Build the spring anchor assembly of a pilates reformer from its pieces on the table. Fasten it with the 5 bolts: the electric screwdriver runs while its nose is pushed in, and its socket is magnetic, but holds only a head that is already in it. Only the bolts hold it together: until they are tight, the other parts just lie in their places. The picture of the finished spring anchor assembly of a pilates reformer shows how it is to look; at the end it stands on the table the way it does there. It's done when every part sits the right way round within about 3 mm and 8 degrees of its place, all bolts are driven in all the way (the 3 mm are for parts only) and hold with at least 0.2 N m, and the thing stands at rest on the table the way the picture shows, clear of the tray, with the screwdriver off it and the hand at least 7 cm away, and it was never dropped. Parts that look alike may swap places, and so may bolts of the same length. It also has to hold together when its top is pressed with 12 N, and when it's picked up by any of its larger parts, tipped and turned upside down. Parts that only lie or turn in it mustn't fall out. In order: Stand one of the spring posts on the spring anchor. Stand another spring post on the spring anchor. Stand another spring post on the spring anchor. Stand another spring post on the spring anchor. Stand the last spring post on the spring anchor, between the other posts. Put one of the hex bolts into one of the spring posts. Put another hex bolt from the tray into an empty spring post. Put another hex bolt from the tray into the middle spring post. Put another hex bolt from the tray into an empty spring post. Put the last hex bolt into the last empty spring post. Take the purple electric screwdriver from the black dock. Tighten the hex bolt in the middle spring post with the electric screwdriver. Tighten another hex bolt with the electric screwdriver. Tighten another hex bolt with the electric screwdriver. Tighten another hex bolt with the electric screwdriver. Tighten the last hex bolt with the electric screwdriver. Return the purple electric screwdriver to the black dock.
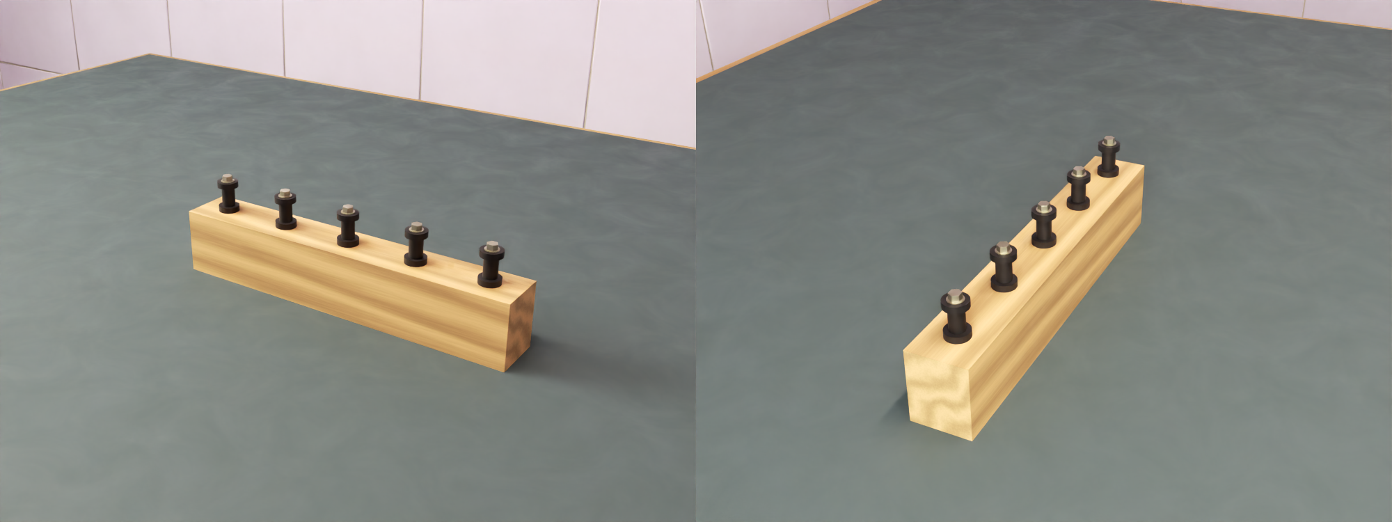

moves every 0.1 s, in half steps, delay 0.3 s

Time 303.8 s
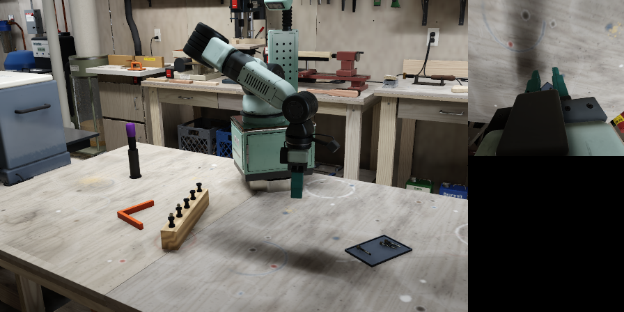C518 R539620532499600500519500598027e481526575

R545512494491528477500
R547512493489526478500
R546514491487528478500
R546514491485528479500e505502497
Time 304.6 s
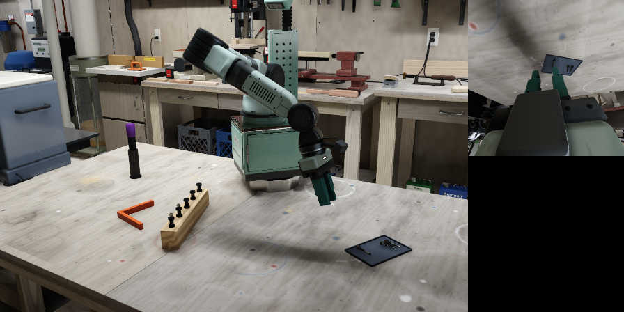C518 R560625528528594479559500580027e480530574

R545530489480524479500
R544542488480522482500
R539552488479520485500
R526558489485514490500
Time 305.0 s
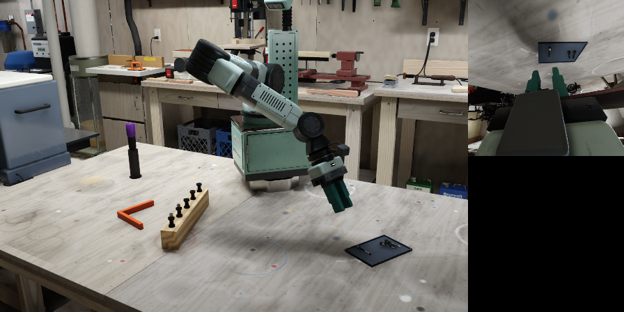C518 R570630527537584461573500568027e481537571

R514556492492506495500
R505546492496502498500
R501530497
hold
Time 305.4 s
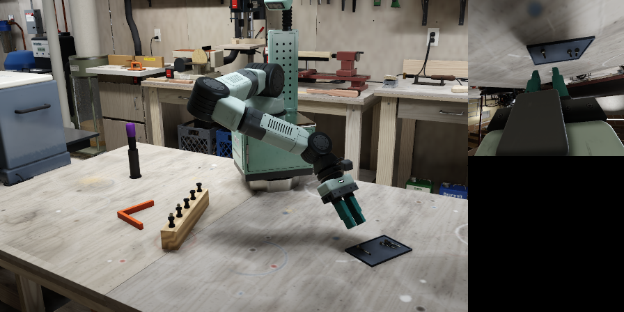C518 R577642525539575447581500559027e481561567

hold
hold
hold
hold
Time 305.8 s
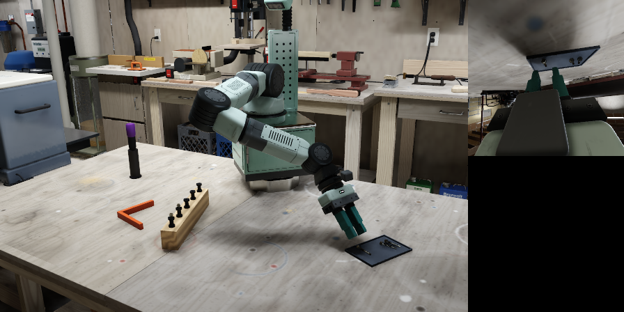C518 R577647524539574446581500558027e481569567

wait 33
R500500500500500500492
R504504491e503508498
R510508482
R510514482
R507520489
R505522497
R503518501
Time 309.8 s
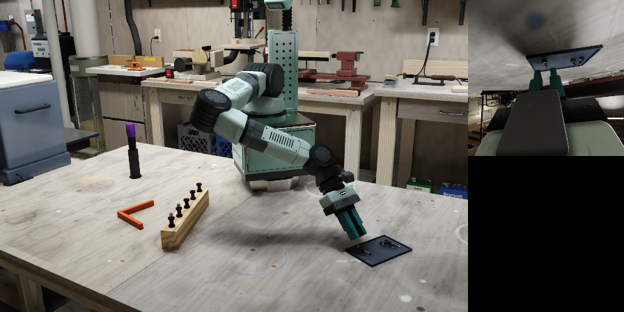C518 R578648522539574446581500558019e482570566

R500512500
R500508500
R501506502
hold
